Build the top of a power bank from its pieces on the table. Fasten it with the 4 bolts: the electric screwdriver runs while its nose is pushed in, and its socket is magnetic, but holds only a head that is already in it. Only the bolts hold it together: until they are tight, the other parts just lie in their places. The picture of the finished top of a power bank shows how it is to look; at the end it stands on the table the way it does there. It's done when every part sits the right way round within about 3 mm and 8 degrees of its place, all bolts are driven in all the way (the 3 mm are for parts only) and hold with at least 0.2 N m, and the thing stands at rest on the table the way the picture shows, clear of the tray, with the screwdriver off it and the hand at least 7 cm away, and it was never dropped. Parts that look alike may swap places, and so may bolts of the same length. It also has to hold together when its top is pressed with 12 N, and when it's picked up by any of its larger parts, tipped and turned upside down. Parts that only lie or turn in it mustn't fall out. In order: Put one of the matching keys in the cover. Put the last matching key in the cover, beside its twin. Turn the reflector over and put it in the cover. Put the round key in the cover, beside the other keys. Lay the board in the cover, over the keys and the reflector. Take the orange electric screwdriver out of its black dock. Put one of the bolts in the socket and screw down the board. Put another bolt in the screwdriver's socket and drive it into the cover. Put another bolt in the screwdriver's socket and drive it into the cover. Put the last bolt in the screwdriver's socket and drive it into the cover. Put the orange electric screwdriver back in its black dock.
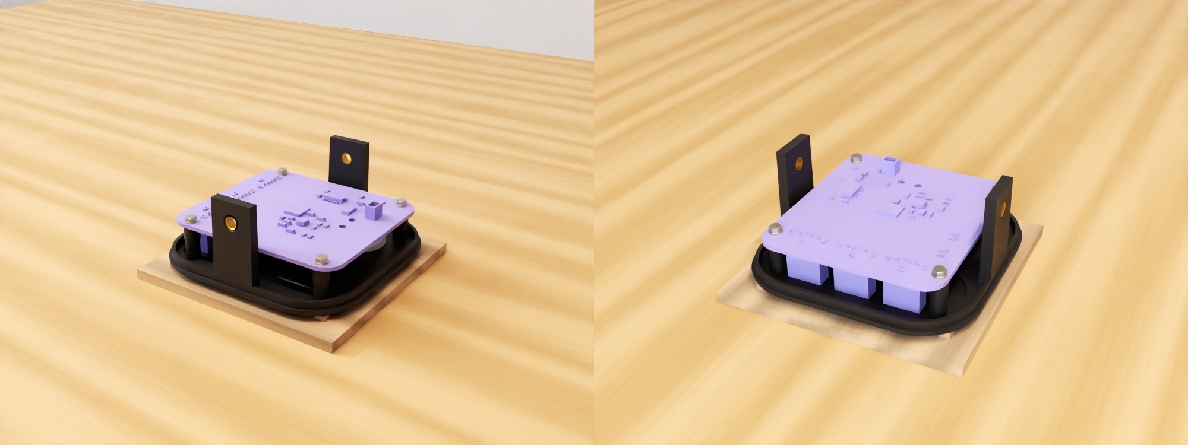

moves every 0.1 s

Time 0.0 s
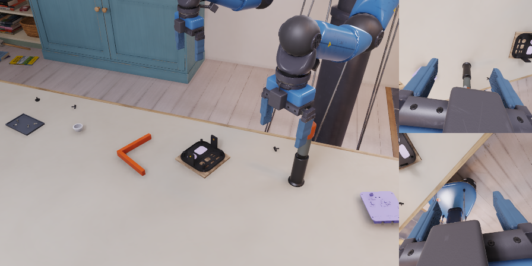C538 R491641535500600501439500579094e553607580 L547631417500600500439500579094e600595472

hold
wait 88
B502495505
B506486514
B510476524
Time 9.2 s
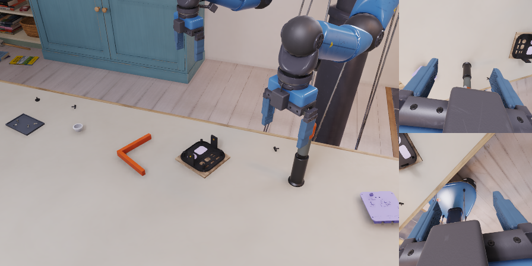C538 R490641533500600501437499578094e550607580 L548631417500600500437500578094e600595473

B513468532
B517460541
B521453548
B524447555
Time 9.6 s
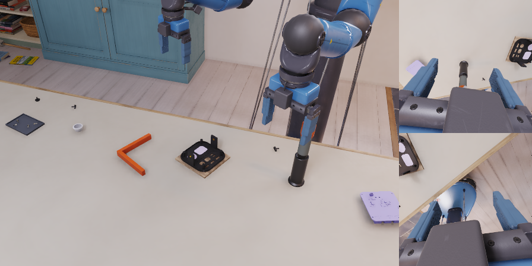C538 R477641527500600500428500570094e532607580 L549631418500600500428500570094e594595480

B526444559
B528441562
B528440563
B528440563
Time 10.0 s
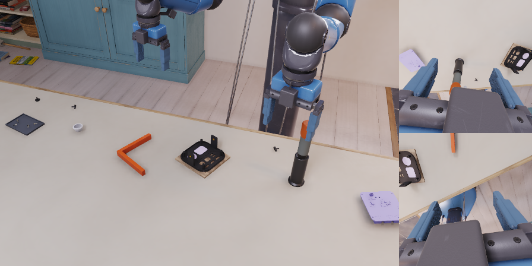C538 R460641514500600501417500555094e504607576 L551631420500600500417500555094e584595489

B527442561
B525445557
B523450552
B520456546
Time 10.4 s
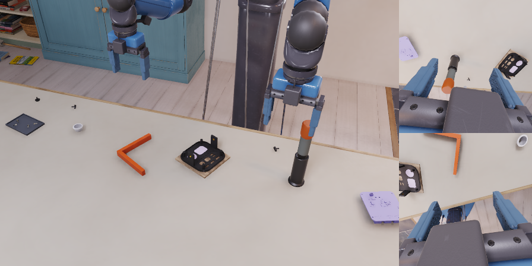C538 R448642501500600501409500542094e479607568 L551631422500600500409500541094e573595496

B516464538
B512471530
B508481520
B504490510
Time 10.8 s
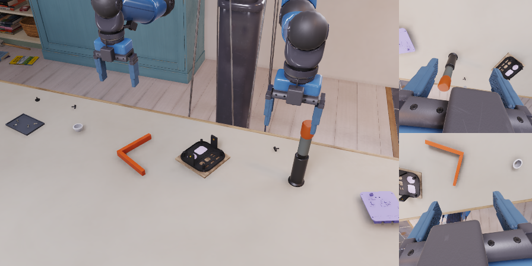C538 R440642490500600501405500531094e466607562 L552631423500600500405500531094e566595499

hold
hold
hold
hold
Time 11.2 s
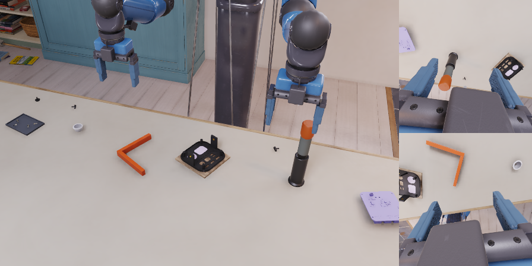C538 R441641489500600501405500531094e466607561 L553631424500600500405500530094e566595499

hold
hold
hold
hold
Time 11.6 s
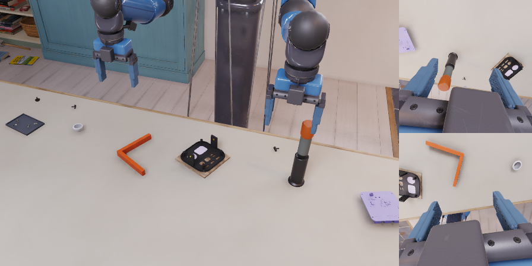C538 R440642489500600501405500531094e466607561 L552631424500600500405500530094e566595499

hold
hold
hold
hold
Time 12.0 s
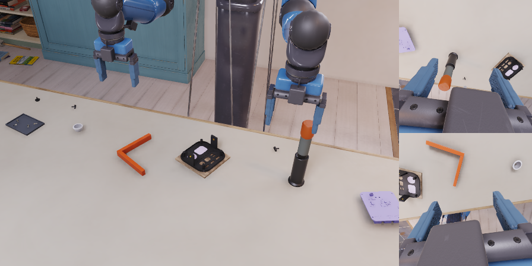C538 R441641489500600501405500531094e466607561 L553631424500600500405500530094e566595499

hold
hold
hold
hold
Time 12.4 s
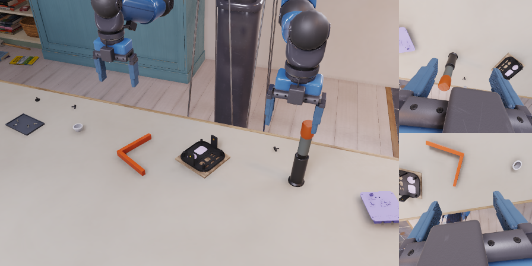C538 R440641489500600501405500531094e466607561 L553631424500600500405500530094e566595499

hold
hold
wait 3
R500501500 L500501500
R500507500e500507500 L500507500e500507500
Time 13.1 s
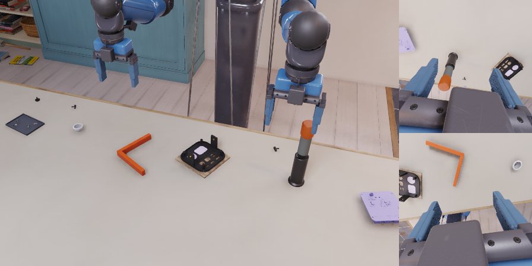C538 R440642489500600501405500531094e466607561 L553632424500600500405500530094e566595499

R500514500e500515500 L500514500e500515500
R500521500e500523500 L500521501e500523500
R500525500e500527500 L500525500e500527500
R500529500e500531500 L500529500e500531499
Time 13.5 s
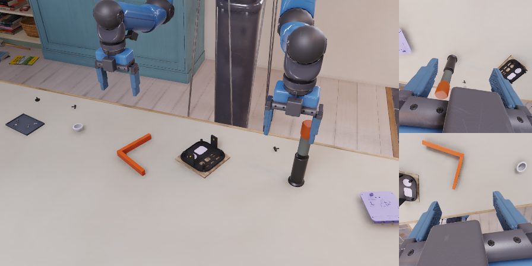C538 R440651489500600501405500531094e466615562 L553641424500600500405500530094e566604500

R500531500e500535499 L500530500e500534499
R500531501e499538498 L500530500e500538498
R500528501e499540498 L500529500e499539497
R500524500e499540497 L500525500e499538496
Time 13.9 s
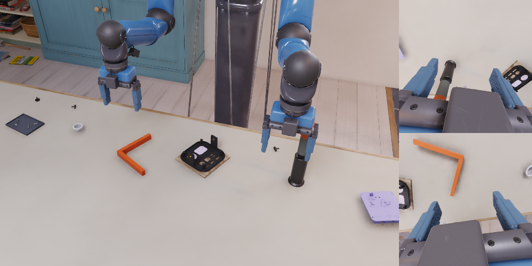C538 R440664489500600501405500531094e466625562 L553654424500600500405500530094e566614500

R500519500e499537496 L500519500e499535495
R500512500e499530496 L500511500e499528495
R500505501e499521496 L500504500e499519495
hold
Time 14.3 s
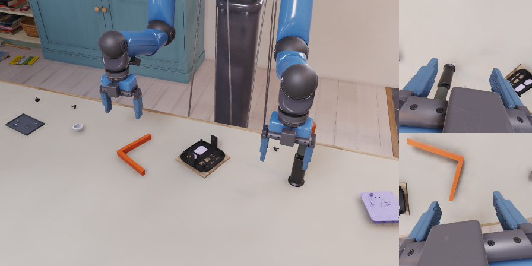C538 R440670489500600501405500531094e466635562 L553660424500600500405500530094e566624500

hold
hold
hold
hold
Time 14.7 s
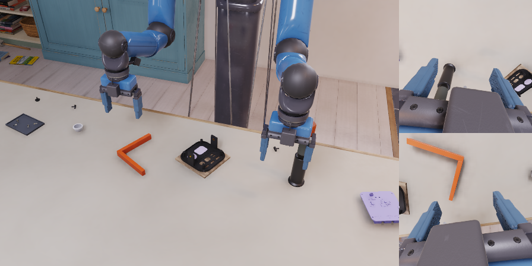C538 R440670490500600501405500531094e465635561 L553660424500600500405500530094e566624499

hold
L500498499
L499492495498502500500
L497483490494504501493
L495471485491506501500
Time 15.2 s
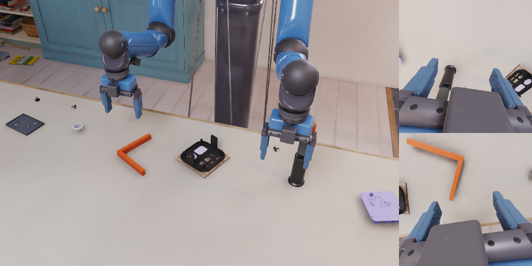C538 R440670489500600501405500531094e466635561 L552656421499600496406501533094e566624498

L493465484489509501481
L492469492489514500500
L493480506490519499470
L495497524493522498500
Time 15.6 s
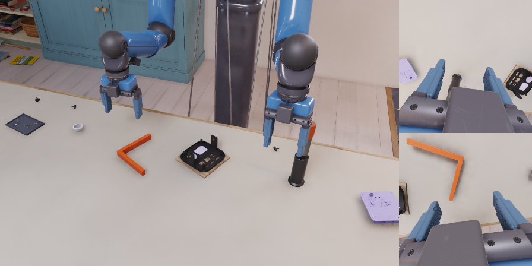C538 R440670489500600501405500531094e466635561 L549644419497598481414507551062e565624499

L497512537497523497486
R501499500 L498520543500523496500
L499523545501523495493
R500500500 L500525546502522495500
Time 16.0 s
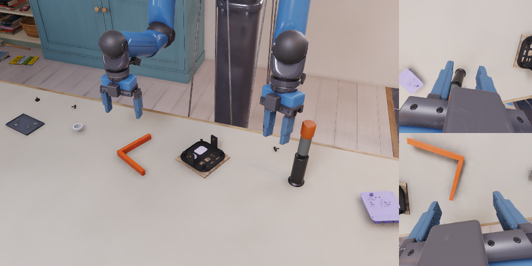C538 R441670489500600501405500531094e466635561 L548651436495598480438513578041e567632516

L500525547503521496500
L500525547505519496500
L502527545506517496500
L505530543508514497500
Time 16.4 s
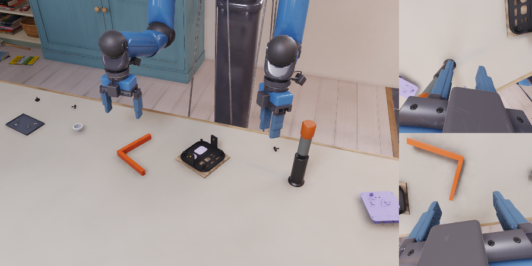C538 R440670490500600501405500531094e466635561 L548662457497599487464511593041e571637534

L506532541509511497503
L507535537507509497500
L507539533506507498500
L505541529504507499495
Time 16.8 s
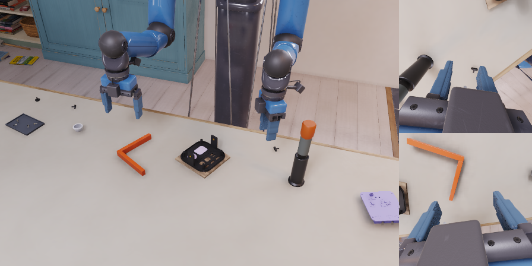C538 R440670489500600501405500531094e466635561 L551678473500600498479502598044e575637549

L503540524502507499500
L502537517501505500500
L502531510500503500505
L501521505
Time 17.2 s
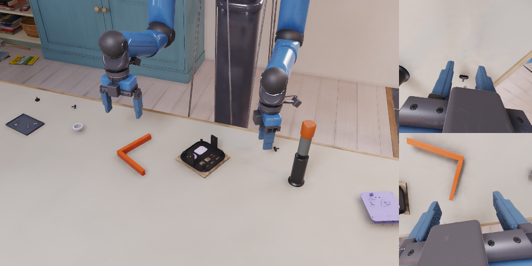C538 R440670490500600501405500531094e466635561 L552694481500600500487500599039e578637557

L500512502
hold
L500501500
hold
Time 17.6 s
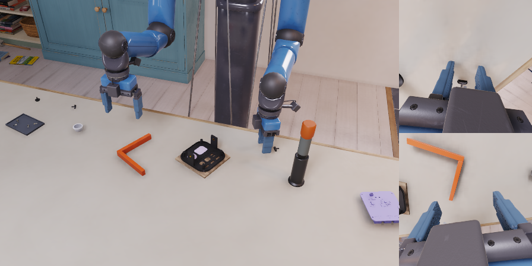C538 R440670489500600501405500531094e466635561 L552698482500600500487500599039e578637557

hold
hold
hold
L500499500
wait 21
L500500500500500500503
L503501500
L506501501500500500497
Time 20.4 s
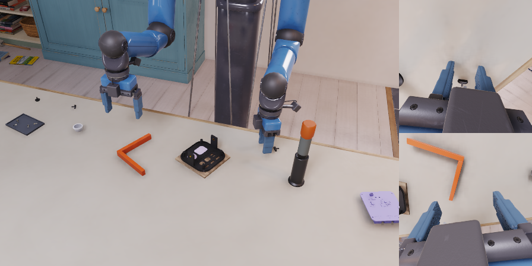C538 R440670489500600501405500531094e466635561 L553698482500600500487500599042e578637557

L510502502500499500500
L514504503500498500497
L513506503
L509507502500499500497
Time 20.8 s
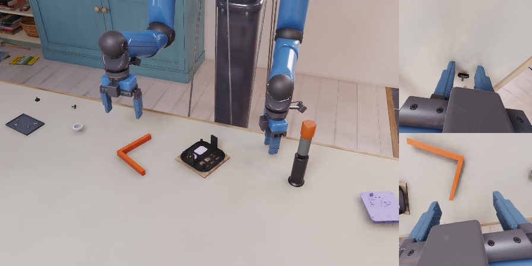C538 R440670490500600501405500531094e466635561 L558700483500600500485500599038e578636560

L505506501
L502505500
L500503500500500500497
hold
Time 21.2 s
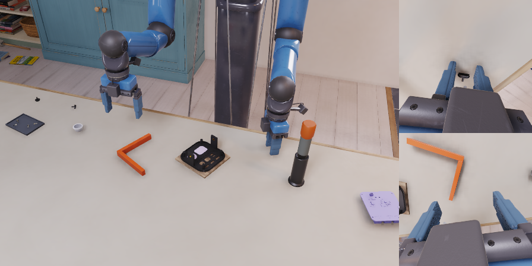C538 R440670490500600501405500531094e466635561 L559701483500600500484500599034e578636560

L500502500500500500497
hold
L500502499500500500497
hold
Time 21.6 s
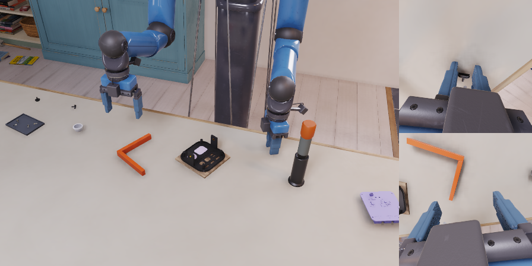C538 R440670490500600501405500531094e466635561 L559701483500600500484500599028e578636560

L500502500500500500497
hold
L500502500500500500497
hold
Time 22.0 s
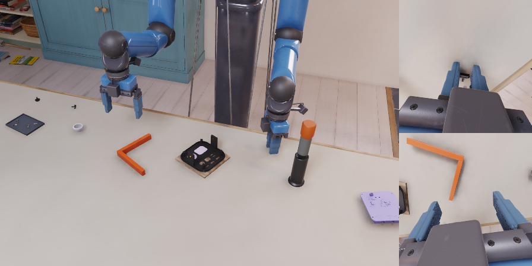C538 R440670490500600501405500531094e466635561 L559701483500600500484500599022e578636560

L500502500500500500497
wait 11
R501500499500499500495 L500501500
R506503495497495499500 L500499500
R513506490494488498483 L500496500
R523509484489479496500 L499487500500500500497
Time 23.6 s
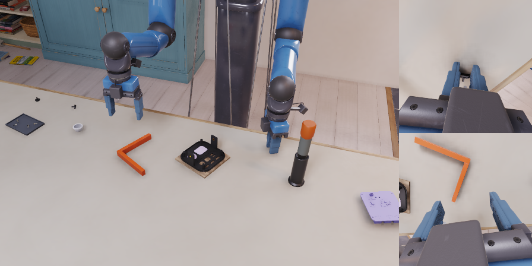C538 R443671487502600496402502522077e466636562 L559700483500600500484500599021e578636560

R533512479484471495485 L498480499500498501500
R541512476480467495500 L493478495499492503500
R546510475477466495484 L486480490500484506500
R549506476475467495500 L476488483501474510500
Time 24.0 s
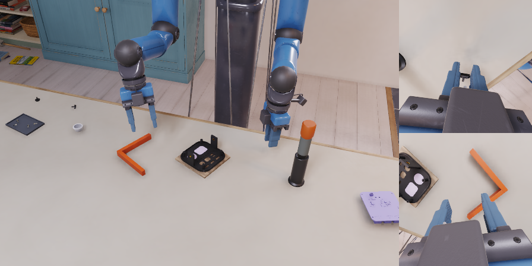C538 R460676477516595473404509473048e469637569 L556692481495600499472499596021e577636559

R551502477474469496483 L468495478502465514500
R552499479472471497500 L464496476504461516500
R552495481470473498487 L463495476506460518500
R551491482467476500500 L463493477508460518500
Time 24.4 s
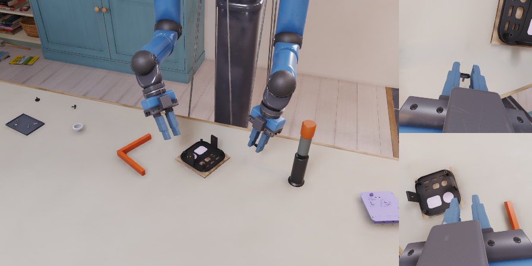C538 R482676467538577449426492433020e471637577 L541689470474596496427482566021e575637550

R550489483465479501500 L464492478511460518500
R545489485464484503500 L466490477513461518500
R539490487465488505500 L467489477515462519500
R528493491473493505500 L468487477518463519500
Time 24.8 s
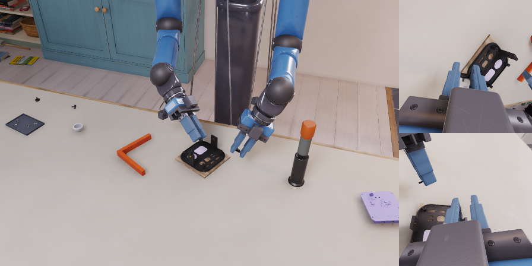C538 R502672460551547428446452431020e472637583 L526685460452587492412453509021e574637543

R517495494482497503503 L470486478520464519500
R508497498490499502500 L472486479520467519500
R502499500 L475487481519471517500
R500500501500500500497 L482489485516478513500
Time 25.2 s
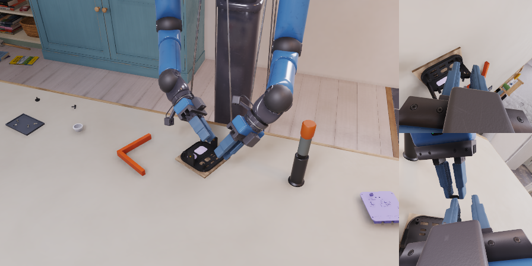C538 R507671459551536422450439439023e471637584 L513679451435575488437438453021e572637536

L489493490511485509500
L495496495
L499499499501498501500
hold
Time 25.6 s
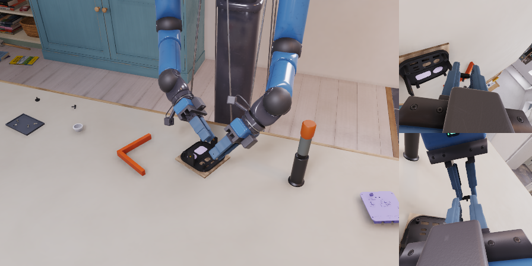C538 R507671459551537422450439438018e471637584 L510678448431571486449439439021e571637534

hold
hold
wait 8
R500500499
R502502496499500499500
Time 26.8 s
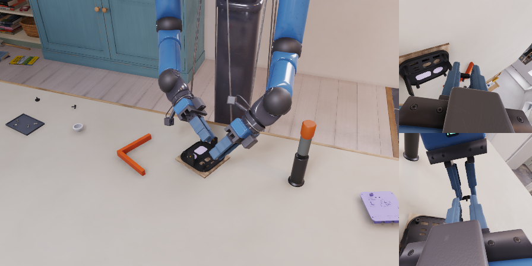C538 R507671459551536422450439438018e471637584 L511678448431571486449439439021e571637534

R504503493499500499503
R506505490499499499500
R507506488
R506505489499500500495
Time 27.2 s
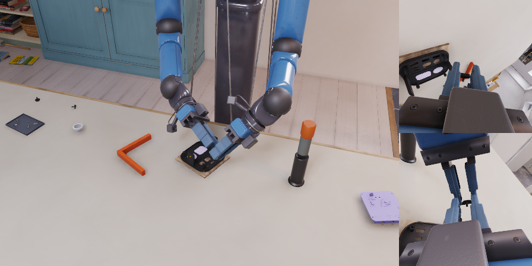C538 R510673454553534422449439439021e472637579 L511678448431571486449439439021e571637534

R505503492
R503502496
R501501498
hold
